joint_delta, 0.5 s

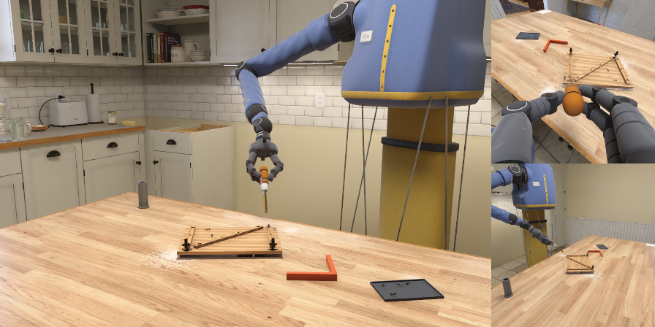R joints 41 65 -88 124 -6 -18 142, 575 -140 170, 45 65 -61, 83 -56 2, 18, tips 0 -25 175, 15 18 177, -15 13 176. Torso joints 913. Base. Camera 1505 1152 523, -54 -82 -19, -83 55 0

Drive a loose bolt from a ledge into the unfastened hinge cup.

R499495484493518503487485t500520492i500478490m500491496 T499 B500500500
